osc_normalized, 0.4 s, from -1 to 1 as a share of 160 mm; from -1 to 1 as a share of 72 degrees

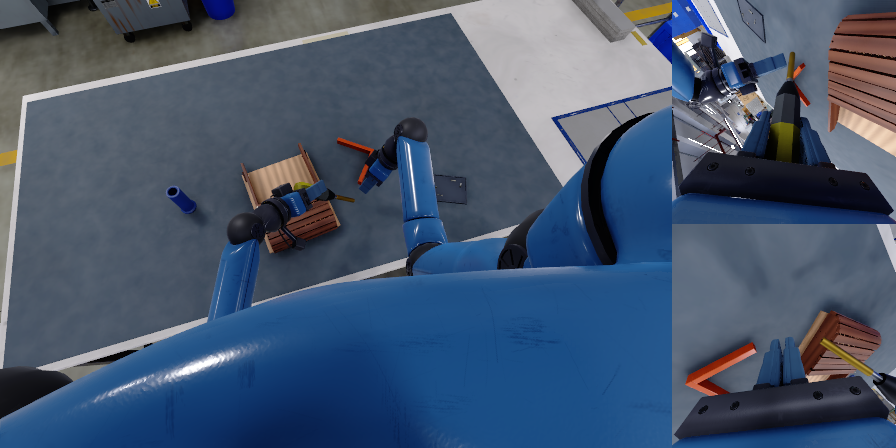R 476 -222 84, -1 41 -91, -65 69 32, 7. L 452 -67 196, 50 -72 -48, 35 67 -65, 38. Base. Camera 85 -16 880, 35 -10 -93, -28 -96 0

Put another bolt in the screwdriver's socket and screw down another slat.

[-0.085, -0.436, -0.085, -0.112, -0.151, 0.352, 0.82, -0.001, -0.004, -0.003, -0.007, 0.000, 0.001, 0.40, 0.000, 0.000, 0.000]
